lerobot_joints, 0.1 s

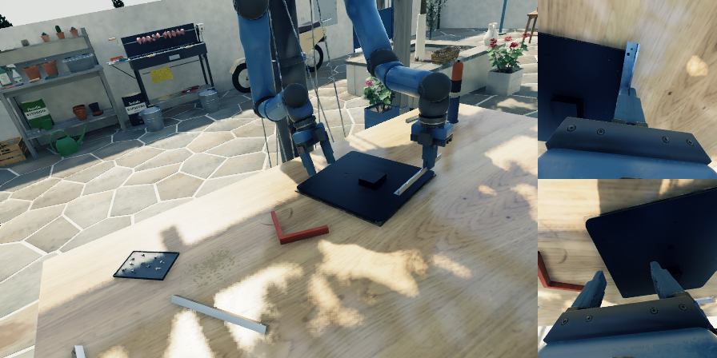R joints 9 -12 127 7 -96 -19, 421 -240 850, 34 7 -94, -21 98 0, 78. L joints -22 39 57 0 -96 -55, 615 -1 834, 0 0 -100, 97 23 0, 1. Torso joints 656. Base. Camera 1178 -762 1342, -80 36 -49, 48 86 -16
{"right_j1.pos": 8.8, "right_j2.pos": -11.5, "right_j3.pos": 126.8, "right_j4.pos": 7.3, "right_j5.pos": -95.7, "right_j6.pos": -19.3, "right_grip.pos": 83, "left_j1.pos": -22.1, "left_j2.pos": 39.1, "left_j3.pos": 56.7, "left_j4.pos": 0.0, "left_j5.pos": -95.7, "left_j6.pos": -54.8, "left_grip.pos": 1, "t1.pos": 656.5, "forward.pos": 0.0, "left.pos": 0.0, "turn_left.pos": 0.0}

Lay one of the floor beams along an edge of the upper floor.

{"right_j1.pos": 8.8, "right_j2.pos": -11.6, "right_j3.pos": 126.8, "right_j4.pos": 7.4, "right_j5.pos": -95.7, "right_j6.pos": -19.4, "right_grip.pos": 83, "left_j1.pos": -22.2, "left_j2.pos": 39.4, "left_j3.pos": 54.7, "left_j4.pos": 0.0, "left_j5.pos": -94.3, "left_j6.pos": -55.1, "left_grip.pos": 0, "t1.pos": 656.5, "forward.pos": 0.0, "left.pos": 0.0, "turn_left.pos": 0.0}
